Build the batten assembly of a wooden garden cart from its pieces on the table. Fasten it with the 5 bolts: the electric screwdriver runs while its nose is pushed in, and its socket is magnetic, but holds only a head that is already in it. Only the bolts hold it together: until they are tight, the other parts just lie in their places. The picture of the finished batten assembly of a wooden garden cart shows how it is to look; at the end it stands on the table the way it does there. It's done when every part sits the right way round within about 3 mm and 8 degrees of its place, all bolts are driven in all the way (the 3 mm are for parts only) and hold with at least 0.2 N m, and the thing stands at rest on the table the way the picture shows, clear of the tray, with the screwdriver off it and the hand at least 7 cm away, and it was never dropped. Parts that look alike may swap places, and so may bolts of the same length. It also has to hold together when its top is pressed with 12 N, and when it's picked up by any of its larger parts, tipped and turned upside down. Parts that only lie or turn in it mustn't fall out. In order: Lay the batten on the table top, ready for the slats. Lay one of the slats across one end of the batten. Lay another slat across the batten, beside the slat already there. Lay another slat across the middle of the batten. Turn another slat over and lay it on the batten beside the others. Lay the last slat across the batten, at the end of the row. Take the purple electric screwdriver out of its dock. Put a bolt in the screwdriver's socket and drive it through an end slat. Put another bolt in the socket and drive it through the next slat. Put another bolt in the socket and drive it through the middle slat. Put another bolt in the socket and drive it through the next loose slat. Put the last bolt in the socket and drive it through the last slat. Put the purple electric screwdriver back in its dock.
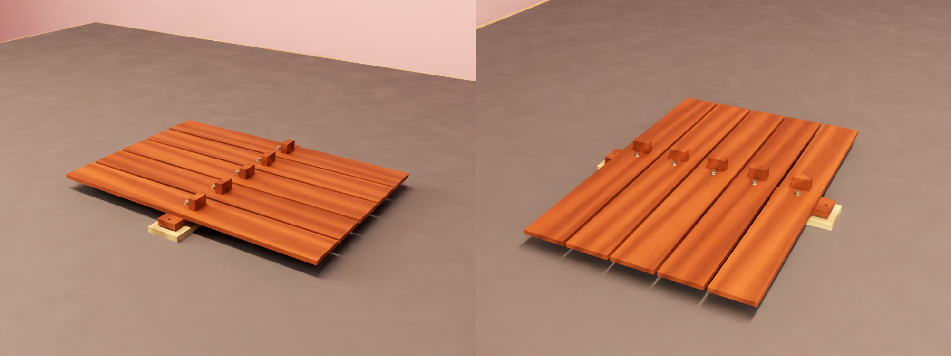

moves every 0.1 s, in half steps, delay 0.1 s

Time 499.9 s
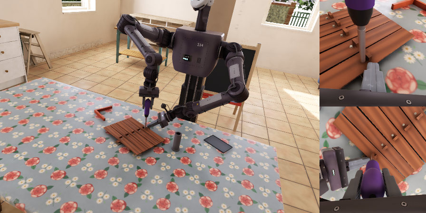C527 R498653538500600500401500488035e456546586 L501687542418556494493500600000e617605524

R501498503
R501486503
R501468503
R501444503 L504500500
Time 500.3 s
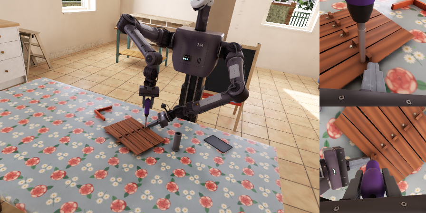C527 R497649538500600500401500488035e455545587 L501687542418556495493500600000e617605524

R501424503 L512494499
R501416503e504458522 L521486502
R502420501 L537476503
R502432501 L555472503
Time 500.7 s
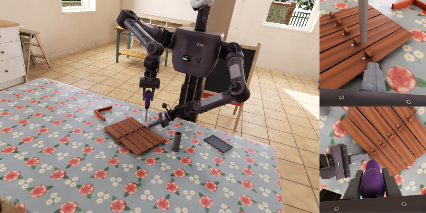C527 R497632538500600500401500488035e455536593 L506685542418557494493500600000e621602523

R504452502 L572472505
R504470502 L583474504500500500514
R504486502 L589476500500500496507e588474508
L592480495500500491509
